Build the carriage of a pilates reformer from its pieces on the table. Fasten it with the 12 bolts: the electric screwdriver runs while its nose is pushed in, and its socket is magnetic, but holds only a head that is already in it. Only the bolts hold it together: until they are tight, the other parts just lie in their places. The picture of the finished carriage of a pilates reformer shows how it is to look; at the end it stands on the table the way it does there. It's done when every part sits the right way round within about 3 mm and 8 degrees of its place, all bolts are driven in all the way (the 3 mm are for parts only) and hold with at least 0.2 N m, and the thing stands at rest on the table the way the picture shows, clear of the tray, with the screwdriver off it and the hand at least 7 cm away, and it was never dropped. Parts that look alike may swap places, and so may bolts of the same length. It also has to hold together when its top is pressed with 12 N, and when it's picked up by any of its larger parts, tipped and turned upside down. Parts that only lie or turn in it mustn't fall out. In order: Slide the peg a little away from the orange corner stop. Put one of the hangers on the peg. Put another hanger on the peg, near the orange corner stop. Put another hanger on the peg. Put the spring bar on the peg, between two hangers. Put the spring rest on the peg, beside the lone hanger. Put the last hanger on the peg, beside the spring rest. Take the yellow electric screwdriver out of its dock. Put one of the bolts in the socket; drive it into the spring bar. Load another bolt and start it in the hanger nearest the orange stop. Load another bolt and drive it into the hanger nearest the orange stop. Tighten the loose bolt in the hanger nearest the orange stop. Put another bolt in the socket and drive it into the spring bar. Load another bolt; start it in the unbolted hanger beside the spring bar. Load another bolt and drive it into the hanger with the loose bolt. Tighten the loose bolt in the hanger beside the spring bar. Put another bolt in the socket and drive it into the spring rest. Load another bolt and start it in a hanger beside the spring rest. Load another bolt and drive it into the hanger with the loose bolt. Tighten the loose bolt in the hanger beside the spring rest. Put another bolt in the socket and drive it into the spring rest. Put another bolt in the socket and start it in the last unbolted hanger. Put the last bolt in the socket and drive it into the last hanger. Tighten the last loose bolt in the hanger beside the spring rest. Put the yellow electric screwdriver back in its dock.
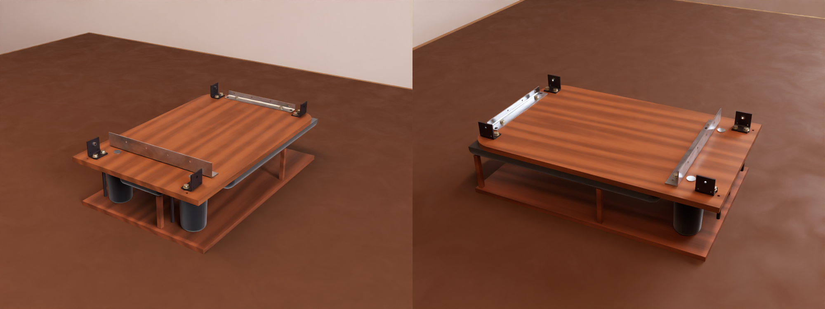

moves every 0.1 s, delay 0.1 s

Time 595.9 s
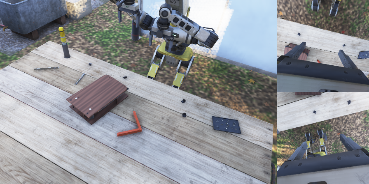C544 R490647551500600500411500546110e464626609 L537662510500600500589500455110e601639503

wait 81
R500501500 L500501500
Re497496502 Le502497497
hold
Re495492502 Le503493496
Re494491503
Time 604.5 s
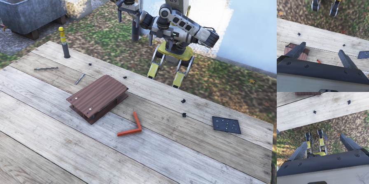C544 R490648551500600500411500546110e463624610 L537662510500600500589500454110e602637502

Re494489503 Le503491494
Re494490503 Le503493494
Re494489503 Le503491495
Re494488503 Le503490495
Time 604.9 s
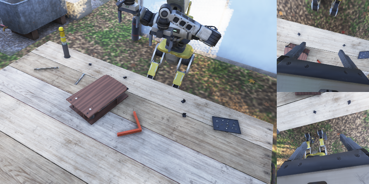C544 R490648551500600500411500546110e460619611 L537662510500600500589500455110e604633499

Re494487503 Le503489495
Re494486503 Le503489495
Re494486502 Le503489495
Re495487502 Le503489495
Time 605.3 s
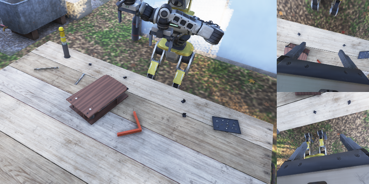C544 R490648551500600500411500546110e458613612 L537662510500600500589500455110e605629497

Re495487502 Le502490496
Re496487501 Le502490496
Re496488501 Le502490497
Re496489501
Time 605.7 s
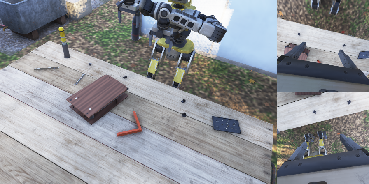C544 R490648551500600500411500546110e456609613 L537662510500600500589500455110e606625496

hold
R500499500e498491500 Le501493498
L500499500
Re498492500
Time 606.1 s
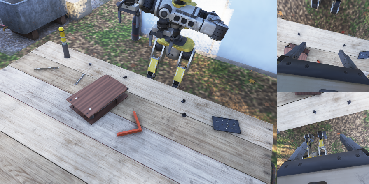C544 R490647551500600500411500546110e455604613 L537662510500600500589500455110e606621495

hold
hold
hold
hold
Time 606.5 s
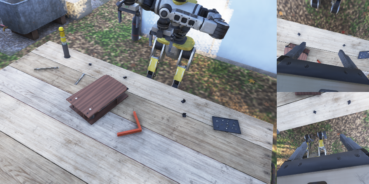C544 R490648551500600500411500546110e455603613 L537662510500600500589500455110e607620495

hold
hold
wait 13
B505500500
B516500500
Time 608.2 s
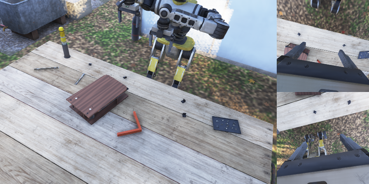C544 R490647550500600500411500546110e454603612 L537662509500600500589500455110e606620494

B530500500
B543500500
B553500499
L499500499 B558500499
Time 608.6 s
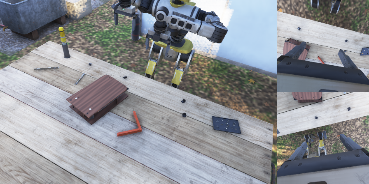C544 R482647535500600499411500546110e446603597 L529662494500600500589500454110e598620479

R499500500 B560500499
R500500500 L500500500 B557500500
B551500500
B542500500
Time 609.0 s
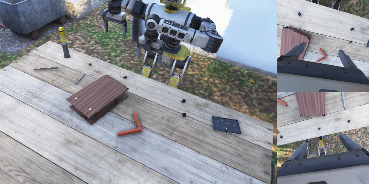C544 R470648512500600500411500546110e435603575 L517662471500600500589500454110e587620456

B530500499
B516500500
hold
hold
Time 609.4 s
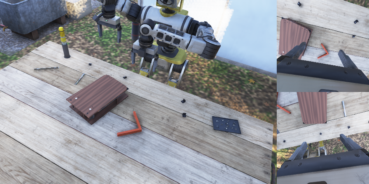C544 R466648505500600500411500546110e431603567 L513662464500600500589500454110e582620449

hold
hold
hold
hold
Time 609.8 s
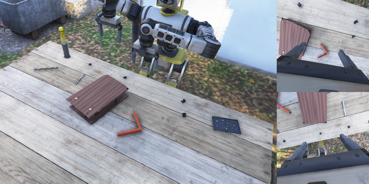C544 R466647505500600500411500546110e431603568 L513662464500600500589500454110e583620449

hold
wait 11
R497503496499505501500
R494507490498512501494
R490513483497521501500
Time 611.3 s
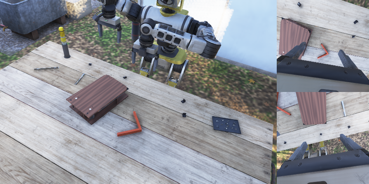C544 R465648504499600499414500551109e431603567 L513662464500600500589500454110e583620449

R487517477497528502496
R486519474496531502500e502498487
R486518474495531502497
R485518475494531501500
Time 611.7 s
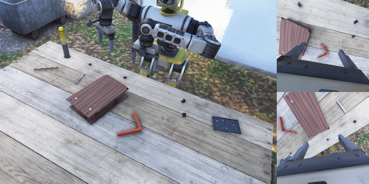C544 R459657492495600494447502585097e432603561 L513662464500600500589500454110e583620449

R485519475493531501496
R485519475493531501500e503500487
R486519476493531500496
R487518476493530499500
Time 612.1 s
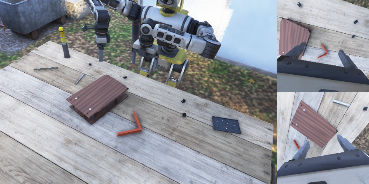C544 R453665481490599488492511599089e433604555 L513662464500600500589500454110e583620449

R487518475492530499496
R486517474492531499500e504501483
R485517474492531498496
R485518473491530498500
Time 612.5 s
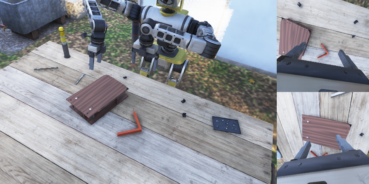C544 R447673470486597482538522590081e434605547 L513662464500600500589500454110e583620449

R485518472491530497496
R485518472490530497500e502514481
R486519473490530497496
R486519475490530496500
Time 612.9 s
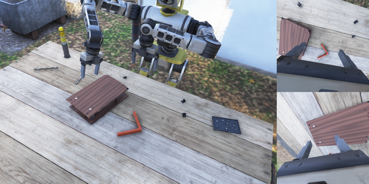C544 R440681458481595477574530560073e436611539 L513662464500600500589500454110e583620449

R485518475489530495497
R484519477489529495500
R484520478489529495496
R485519478488529495500
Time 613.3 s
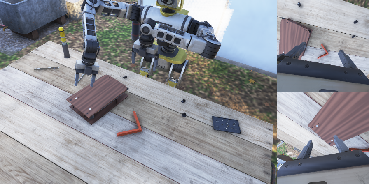C544 R433690447477593471594529517066e438617531 L513662464500600500589500454110e583620449

R487518477488529494496
R487518475488528493500
R488518474487528493496
R487518474487528493500
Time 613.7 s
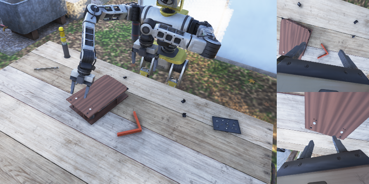C544 R427698436472590466594518471058e441625523 L513662464500600500589500454110e583620449

R487517475487527493500
R488514479488523494500
R491511484491517495500
R495506491495510497500
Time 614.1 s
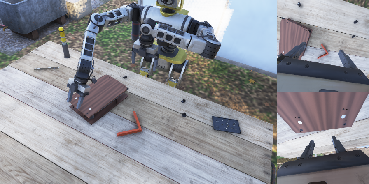C544 R422704427468587462579502439058e447634517 L513662464500600500589500454110e583620449

R499502497498503499503
hold
R500500500500500501495
hold
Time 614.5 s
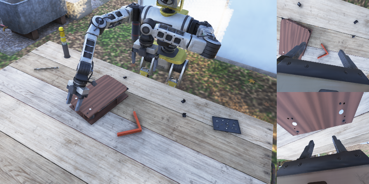C544 R422705427468586461577500436056e448635516 L513662464500600500589500454110e583620449

R500500500500500500500
hold
hold
hold
